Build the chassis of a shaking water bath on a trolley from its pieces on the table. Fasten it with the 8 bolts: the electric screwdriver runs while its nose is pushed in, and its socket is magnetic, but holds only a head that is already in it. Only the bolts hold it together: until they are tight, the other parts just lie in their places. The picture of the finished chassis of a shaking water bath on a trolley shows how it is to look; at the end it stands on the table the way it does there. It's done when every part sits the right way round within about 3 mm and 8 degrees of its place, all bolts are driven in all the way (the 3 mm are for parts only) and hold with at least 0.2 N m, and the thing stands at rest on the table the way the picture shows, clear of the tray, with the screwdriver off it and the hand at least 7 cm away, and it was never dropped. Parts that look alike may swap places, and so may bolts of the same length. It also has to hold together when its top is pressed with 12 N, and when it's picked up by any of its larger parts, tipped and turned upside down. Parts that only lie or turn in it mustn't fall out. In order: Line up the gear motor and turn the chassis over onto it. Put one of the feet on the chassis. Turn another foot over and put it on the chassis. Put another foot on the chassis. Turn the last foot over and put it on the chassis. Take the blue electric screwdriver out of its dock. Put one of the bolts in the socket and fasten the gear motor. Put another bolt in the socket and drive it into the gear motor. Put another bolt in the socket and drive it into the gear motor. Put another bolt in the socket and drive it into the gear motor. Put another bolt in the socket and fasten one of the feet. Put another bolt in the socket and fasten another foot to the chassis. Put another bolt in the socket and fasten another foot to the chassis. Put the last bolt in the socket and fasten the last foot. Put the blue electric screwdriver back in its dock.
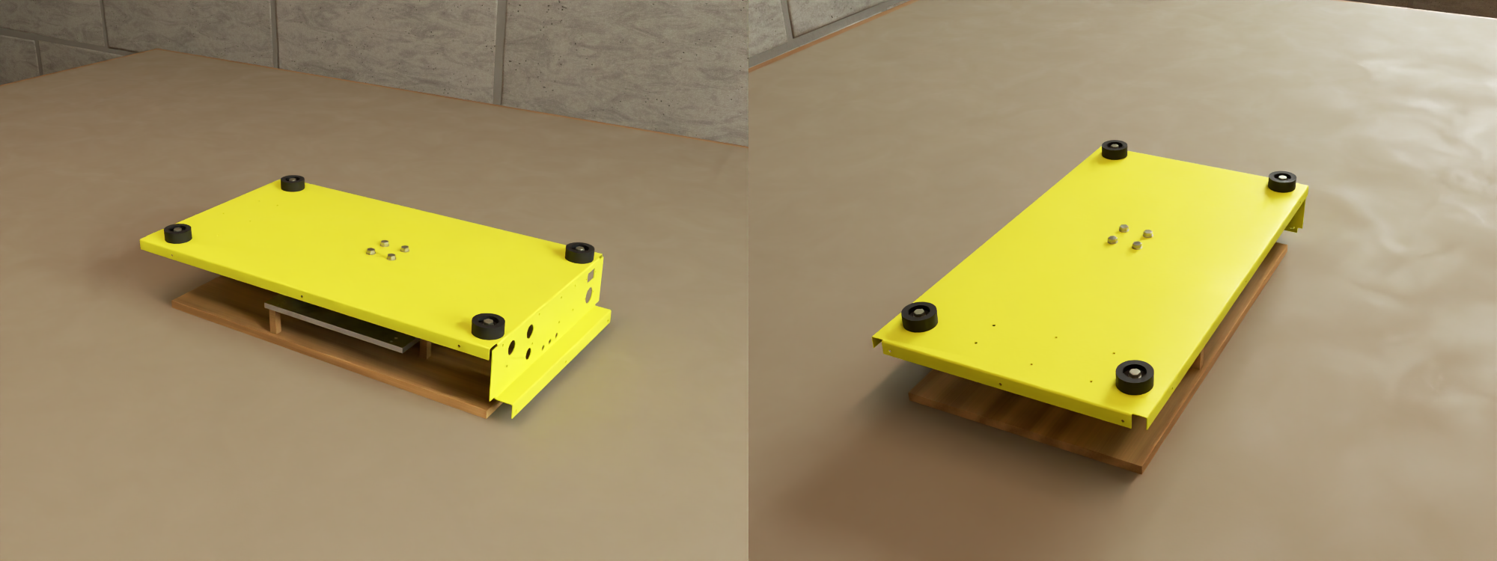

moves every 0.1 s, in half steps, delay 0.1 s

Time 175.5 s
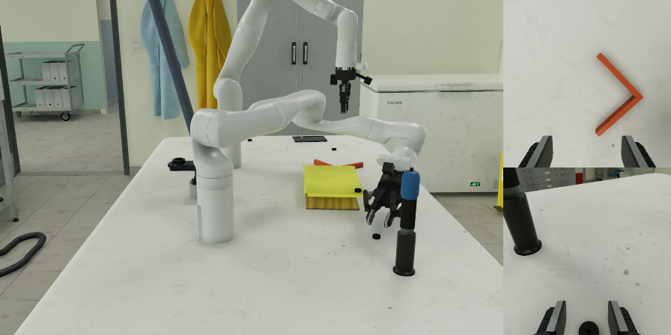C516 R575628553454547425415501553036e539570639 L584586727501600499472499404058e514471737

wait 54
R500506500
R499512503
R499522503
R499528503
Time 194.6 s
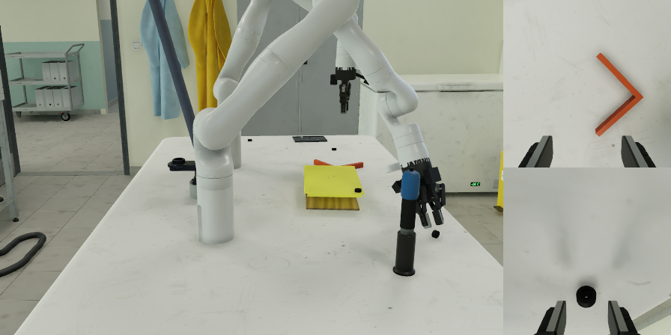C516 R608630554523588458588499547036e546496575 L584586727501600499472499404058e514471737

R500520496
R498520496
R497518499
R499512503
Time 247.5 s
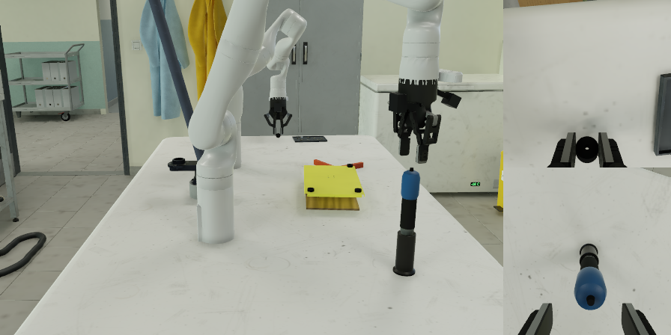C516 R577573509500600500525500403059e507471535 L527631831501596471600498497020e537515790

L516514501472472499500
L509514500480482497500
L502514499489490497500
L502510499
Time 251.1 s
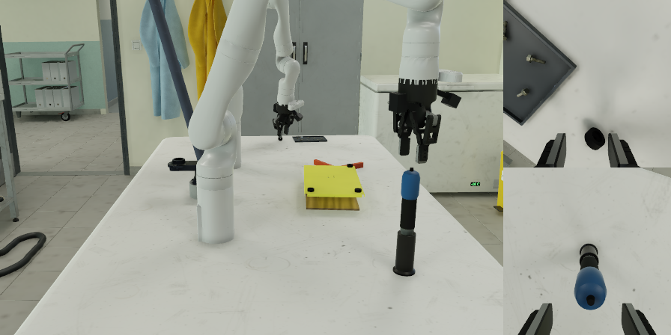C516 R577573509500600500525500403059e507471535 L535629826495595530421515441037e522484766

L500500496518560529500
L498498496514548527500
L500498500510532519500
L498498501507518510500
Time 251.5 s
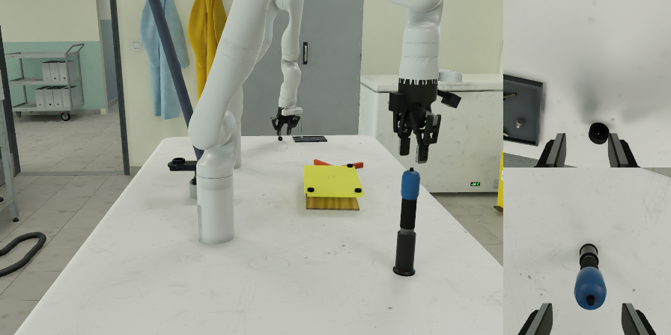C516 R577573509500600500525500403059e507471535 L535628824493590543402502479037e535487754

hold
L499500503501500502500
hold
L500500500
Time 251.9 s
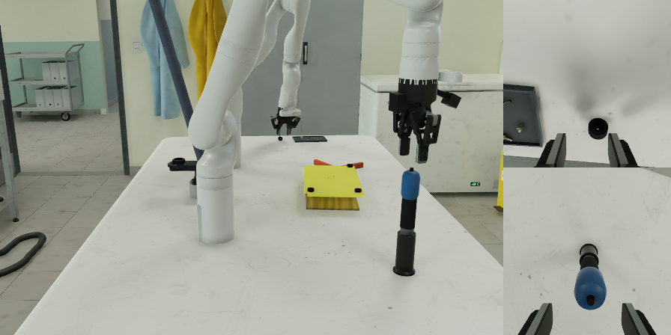C516 R577573509500600500525500403059e507471535 L535629824492589545401499484037e537488752

hold
hold
hold
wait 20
L494502501
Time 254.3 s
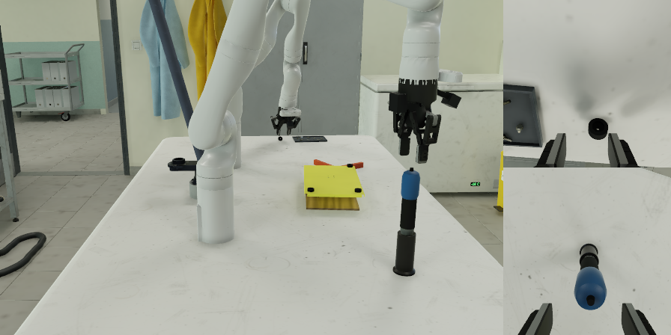C516 R577573509500600500525500403059e507471535 L535629824492589545401499484037e537488752

L489506501
L487514500
L488520502
L491520500
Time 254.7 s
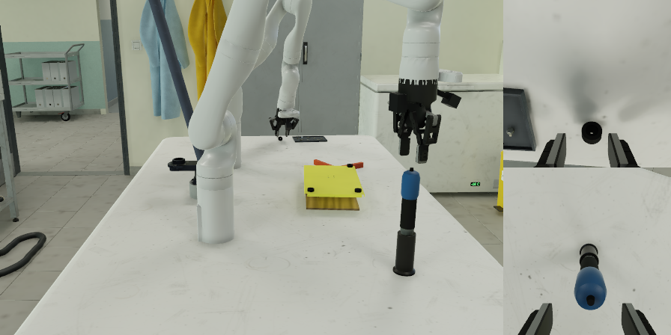C516 R577573509500600500525500403059e507471535 L533631824492589545401499484037e540490753

L498518501
L501514502
L501508502
hold
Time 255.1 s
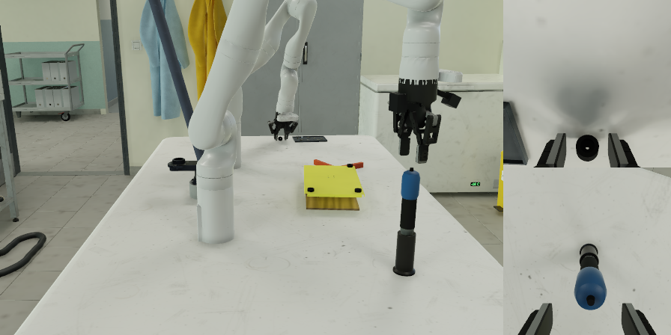C516 R577573509500600500525500403059e507471535 L533634824492589545401499484037e544494753

L500500500502500499482
hold
L499500498500500500500
L502500499500500500497
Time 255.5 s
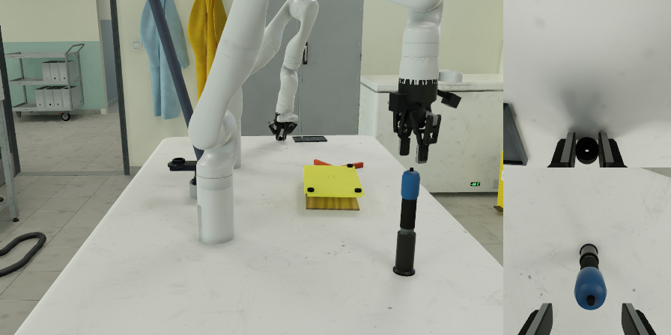C516 R577573509500600500525500403059e507471535 L532634824492589545401500484020e545494752

hold
hold
hold
L500494500
L501488497
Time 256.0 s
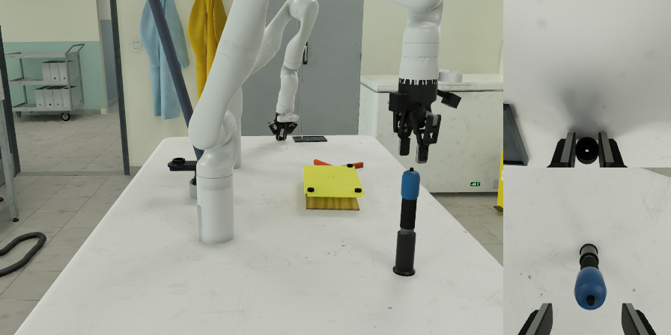C516 R577573509500600500525500403059e507471535 L533634824492589545401500484020e545494752

L502480486498502501500
L503476467499504503500
L504478448500506504500
L507484431498508505500
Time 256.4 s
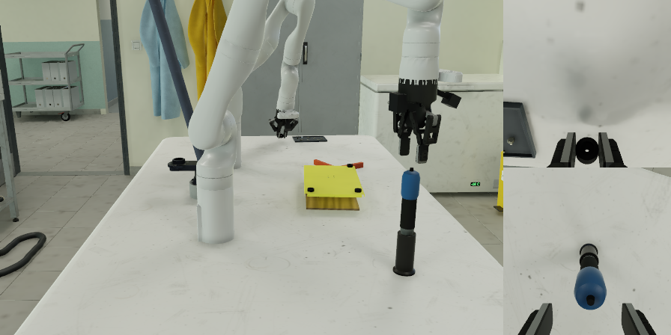C516 R577573509500600500525500403059e507471535 L533630817492589545401498487020e541489746

L507490419497510506500
L511494413493510508500
L511494409491510509500
L513496403491512509500
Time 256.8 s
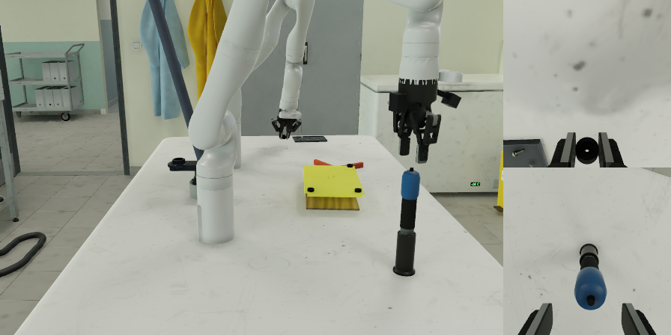C516 R577573509500600500525500403059e507471535 L535628799491590542400493495020e538484733

L515496404489512510500
L514496409487510509500
L514492414484510508500e455472505
L513490417482508509500
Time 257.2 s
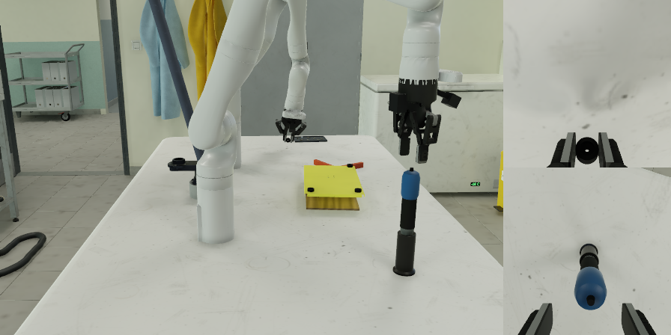C516 R577573509500600500525500403059e507471535 L538626779488593535401486504020e530478728

L515488413481508510500
L518490409479508511500
L517492408474510511500
L514492409472510510500
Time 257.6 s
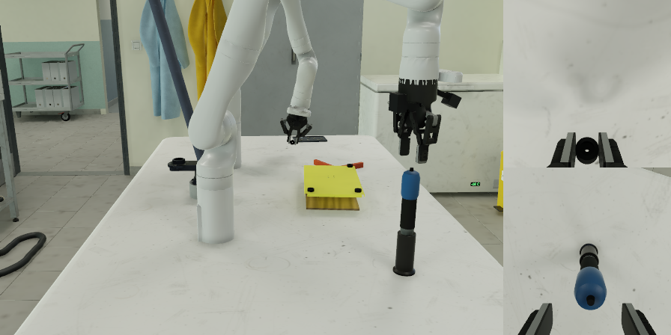C516 R577573509500600500525500403059e507471535 L541624759483596523403479514020e524475731

L512492410469508510500
L514492409467508510500
L514494409465508511500
L514496409465508511500
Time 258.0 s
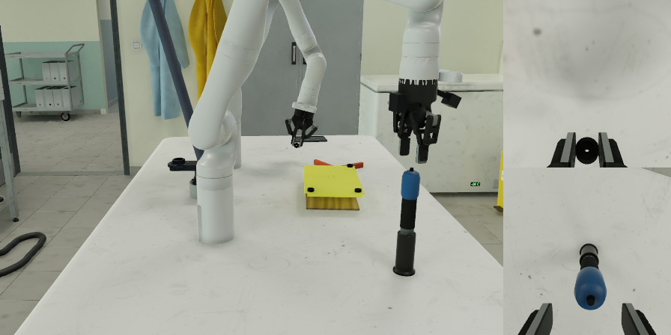C516 R577573509500600500525500403059e507471535 L543622739476597503406476526020e522475737

L513494408463506511500e523518535
L511490404458506511500
L514490402454506511500
L517494403452506512500
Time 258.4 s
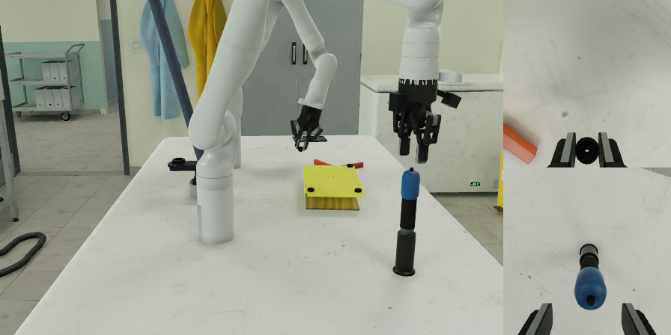C516 R577573509500600500525500403059e507471535 L545620718468592478410478538020e528479745

L520494404450506513500
L521490406447504512500
L518488414448502509500
L515490420451500510500
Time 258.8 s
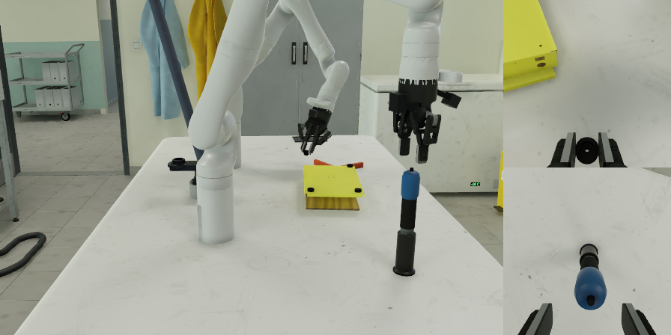C516 R577573509500600500525500403059e507471535 L548617698459576449414486549020e539492758

L514492423451500510500e552586565
L514492427448500509500
L512492442458498506500
L511494460471498506500
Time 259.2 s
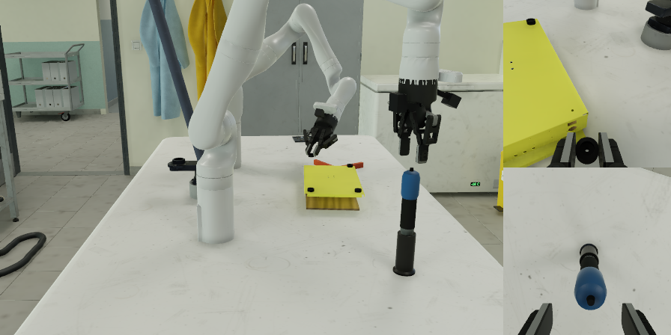C516 R577573509500600500525500403059e507471535 L550615683454552428415497553020e549510771

L509496477484498504500
hold
hold
hold
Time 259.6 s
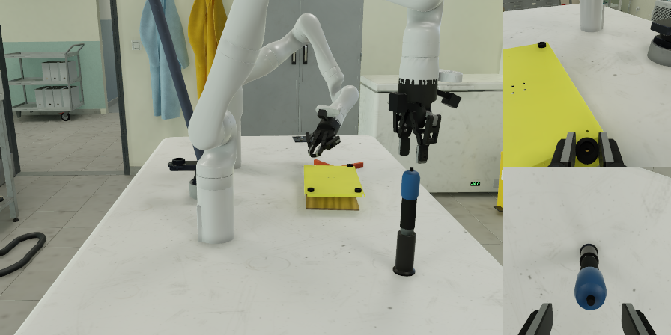C516 R577573509500600500525500403059e507471535 L551614680453546424415499552020e551515773

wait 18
L499502498
L496504493
L490508485
L483512475
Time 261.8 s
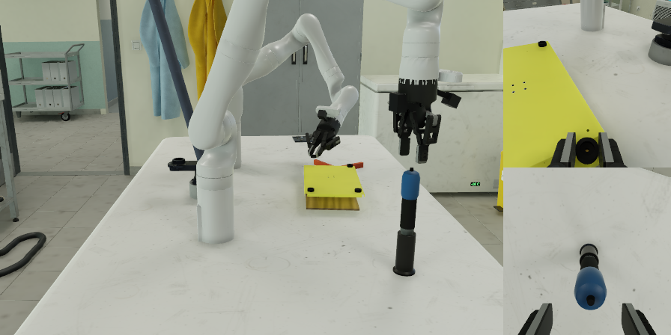C516 R577573509500600500525500403059e507471535 L551615679454546424415499552020e552515773

L478516471
L480516474
L486512482
L495510491
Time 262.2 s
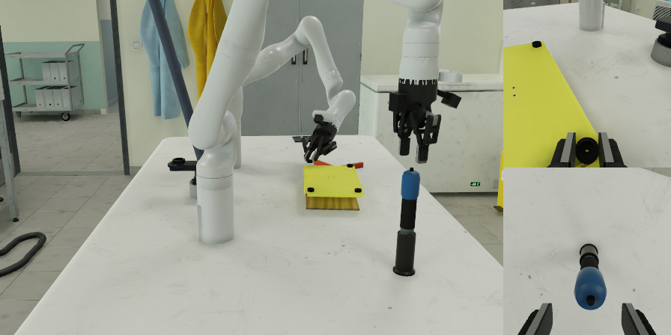C516 R577573509500600500525500403059e507471535 L547619673453546424415499552020e554518771

L498508496
L500506500
L500504500
hold
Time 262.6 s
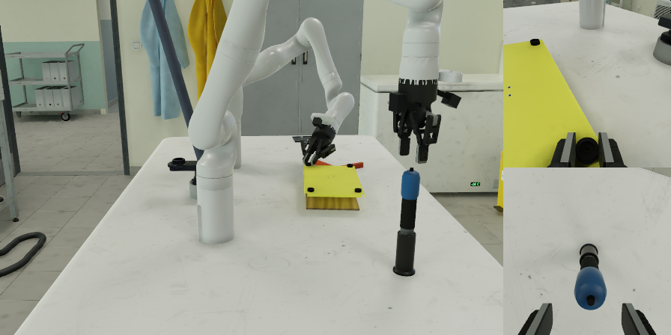C516 R577573509500600500525500403059e507471535 L546620673454546424415499552020e555519771

L502500499500500500515
L502500499500500500511
hold
hold
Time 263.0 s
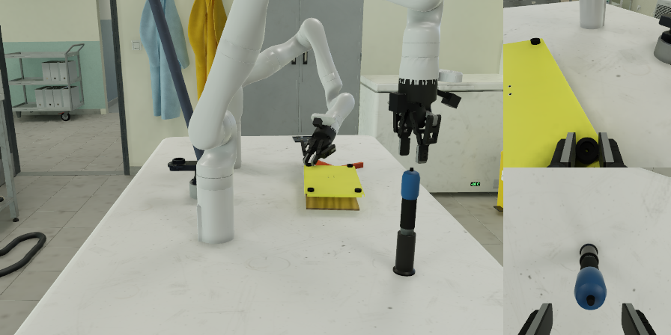C516 R577573509500600500525500403059e507471535 L547620673454546424415499552032e555519771

L498498501
L498492501
L502484504
L508478511
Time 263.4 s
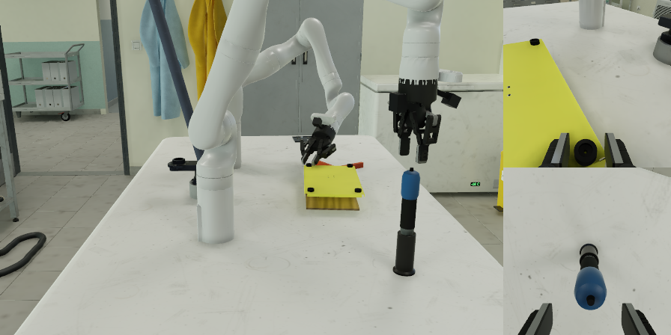C516 R577573509500600500525500403059e507471535 L546619673453546424415499552031e554518771

L516476521
L519476528
L519480528e488484502
L514486522
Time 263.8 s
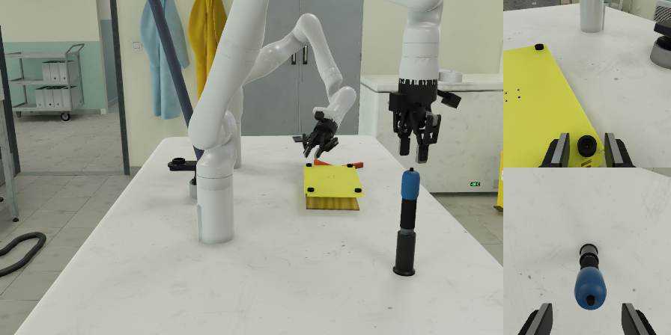C516 R577573509500600500525500403059e507471535 L550614677454546424414499552031e551513772

L507490514
L506496508
hold
hold
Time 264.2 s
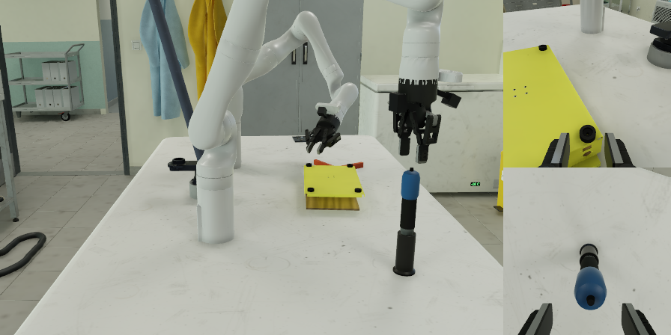C516 R577573509500600500525500403059e507471535 L552612680454546424414499552031e550513773

hold
hold
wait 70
R500504500 L499500507503500501530
R500510500 L501500520506496503500
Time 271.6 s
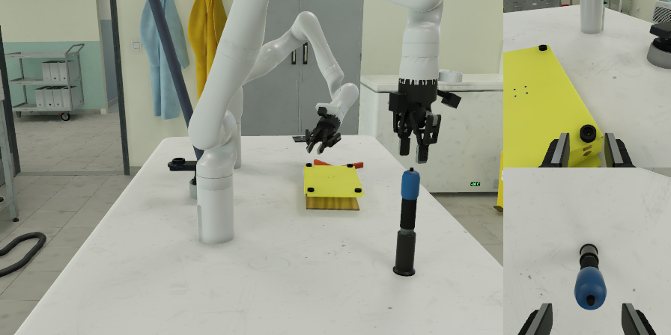C516 R577573509500600500525500403059e507471535 L551612680453546424415499552031e550512773

R501524497 L505500540514492509500
R500544496 L505500565523486513500
R500556496 L509498579528482515500
R501554497 L511498587531480516500
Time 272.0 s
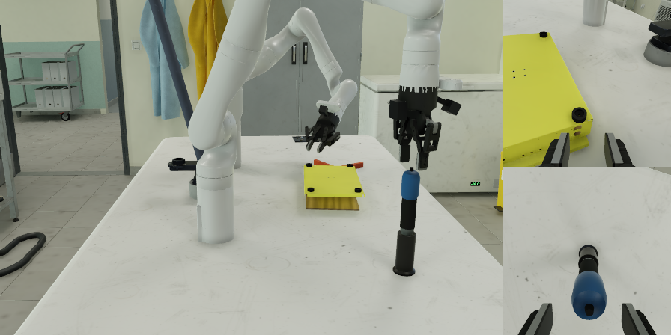C516 R578580509499600500525500403059e510473534 L552612691456552427411487544031e544505772

R502546499 L513498590533478516500
R497540499 L512498596534476518500
R500526500 L509498595533476516500e475462477
R500514500 L511500594532476513500
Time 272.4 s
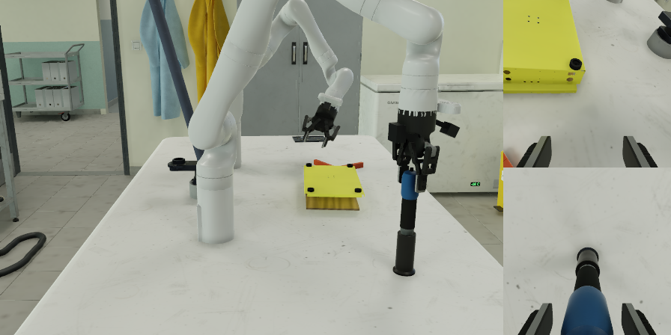C516 R577590508499600500525500403059e512474532 L555612711461564434408467522061e537496769

R500506500 L513500590529476512500
R498502501 L514500592530474514500
R500500500500500500460 L514500592532472513500
R500500500500500500460 L511500591531470511500
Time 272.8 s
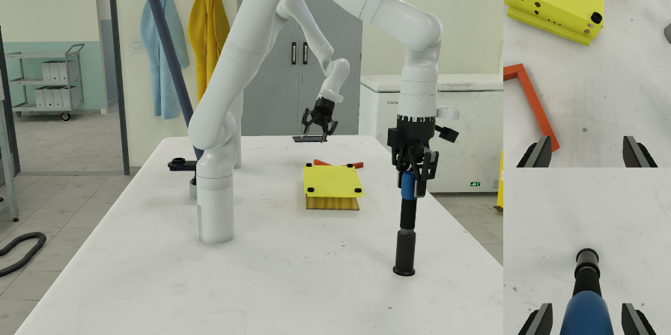C516 R577591508499600500525500403059e513474532 L558612732467575443410456495061e532491767

R500500500500500500460 L511502594531470511500
R500500500500500500460 L514500601530468509500
L512500600529468508500
L509500595528470506500
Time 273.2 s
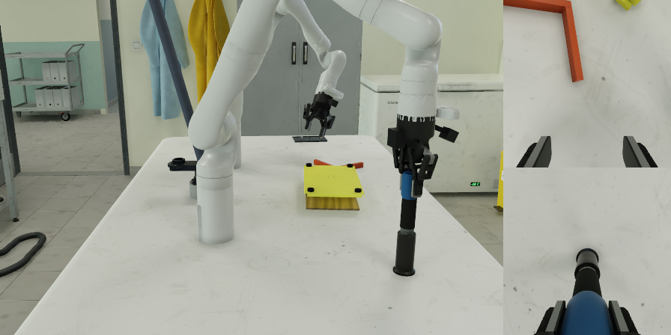C516 R578591508500600500525500403037e512474532 L561612754473584453419454464061e530489766

R500494500 L508500588525470505500
R500480500 L507498591525466505500
R500454500 L507498596527464504500
R503422501 L512496597526464502500
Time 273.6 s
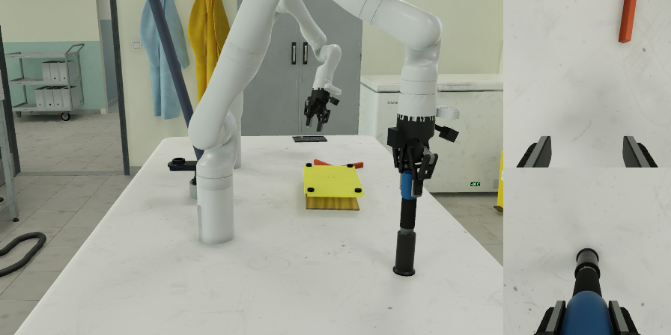C516 R577589508499600500525500403037e511473533 L562612774480591464433461437061e528487766

R503406501 L514496596525464500500e505502497
R502404499 L511496591522466500500
R501412502 L509498586522466500500
R500424513503496501500 L508498593521464498500
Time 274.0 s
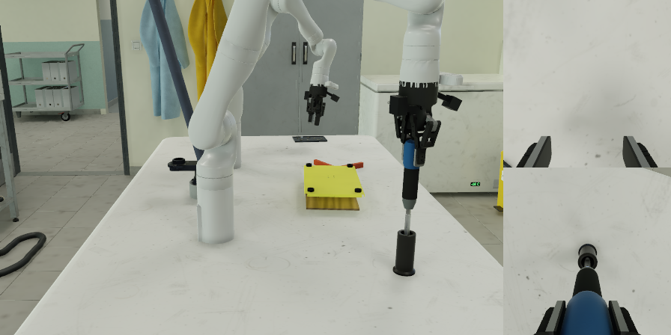C516 R578569508500600500525500403037e506471536 L565611795488596476453473416061e529488766

R498444539504492500500 L511500598521462496500
R494468571506486499500 L513500602522462495500
R491486591509482500500 L514498596521464493500
R487492597511480499500 L512496588519466493500
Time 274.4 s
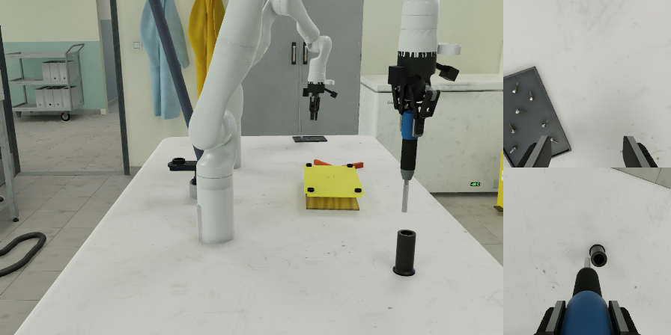C516 R577559519500600504532504405037e502469540 L567610817495599489479488403061e530491770

R485494596512480498500 L509498574515470494500
R487496600512478498500 L507498553511478494500
R487500600512478498500 L506498533507486496500
R487500600512480498500 L501498515
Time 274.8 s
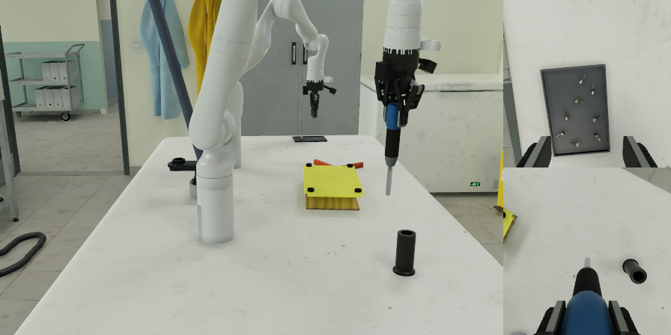C516 R574559541500599512547511412037e497466544 L568609831501600498499498400061e531493772

R487500597512480496500 L503500501502500499500
R492500601512480496500
R494498600512480496500
R492494592512480496500
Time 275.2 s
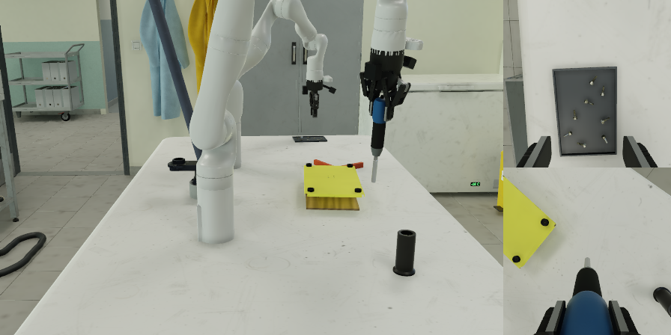C516 R572560563500598521560516422037e495465548 L569609832501600499500499400061e531493772

R492492588511482494500 L500500500
R492498592512482494500
R490502598512480494500
R489504596512480494500
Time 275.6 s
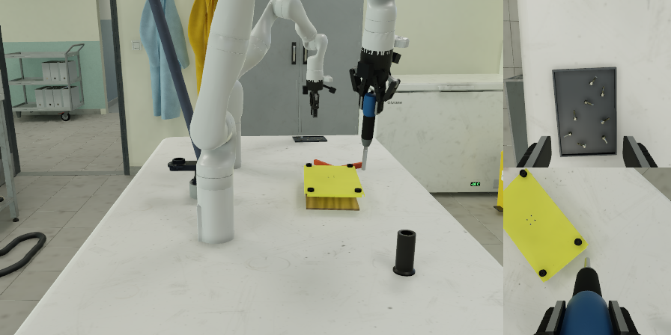C516 R570559582501596529571520433037e494465550 L569609832501600499500499400061e531493772

R490502598512480494500
R488504599512480494500
R487506600511480492500
R490504598513482491500
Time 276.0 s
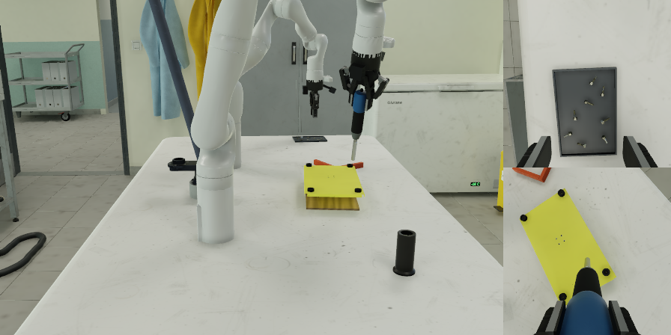C516 R567561604500593536582521446037e495465552 L569609832501600499500499400061e531493772

R492500597513482491500
R490496598513482491500
R491494599513482491500e524506503
R493496599512482489500
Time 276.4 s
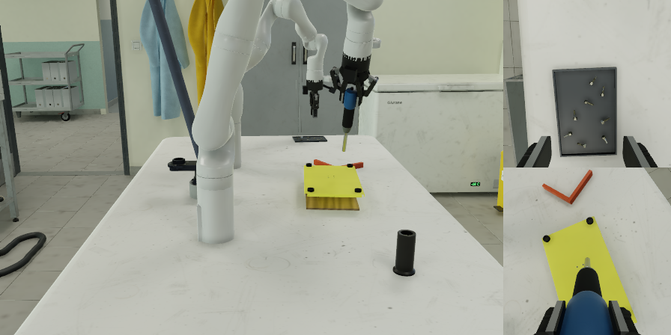C516 R565561625501589545590519460037e500466553 L569609832501600499500499400061e531493772

R494496596512482489500
R491494595512482489500
R493494590511484490500
R491496586511486490500
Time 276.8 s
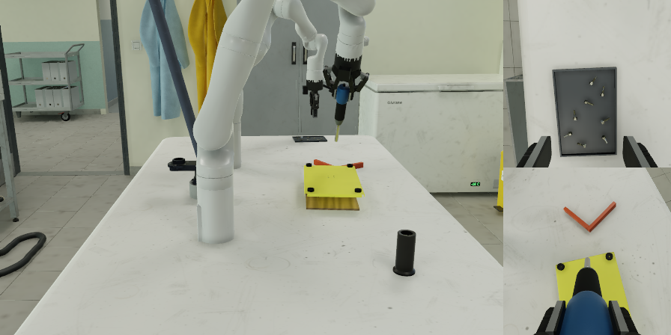C516 R563561646501586552595515474037e507468557 L569609832501600499500499400061e531493772

R492500572511488490500
R494504548508492494500
R498504526
R501504511
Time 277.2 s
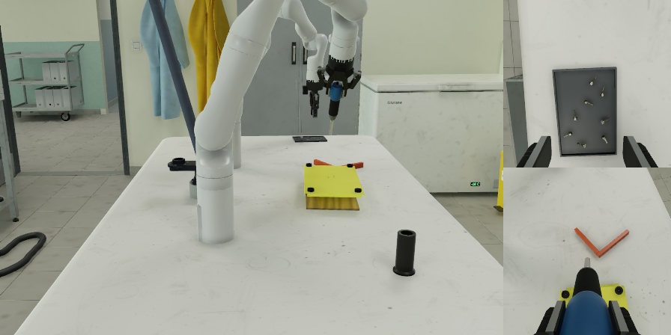C516 R562561660501583556598511482037e511470560 L569609832501600499500499400061e531493772

R501504502
hold
hold
R502496499502498499500
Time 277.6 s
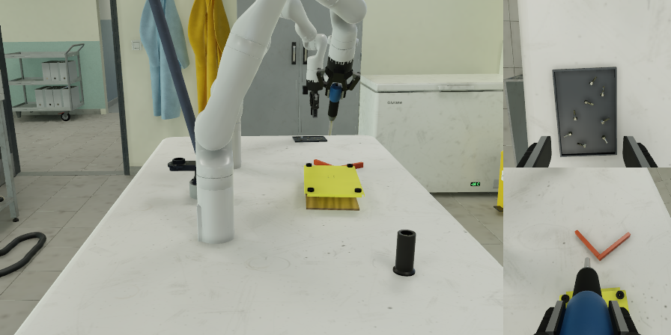C516 R562562660501583556598511482037e512470560 L569609832501600499500499400061e530493772

hold
hold
hold
hold
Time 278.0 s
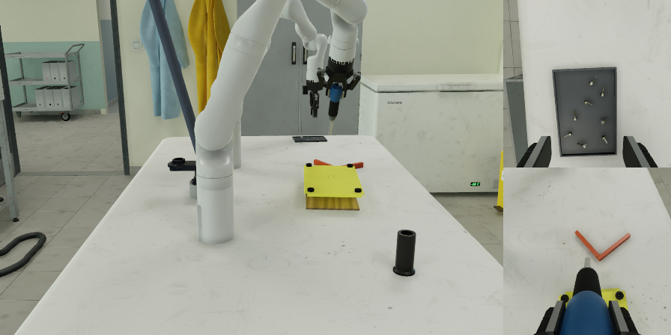C516 R562562660501582557598510483037e512470559 L569609832501600499500499400061e531493772

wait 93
L500500500500498500460
L500504500500492500460
L500508500500484500460
L498514496500474500466
L498516496500464500500
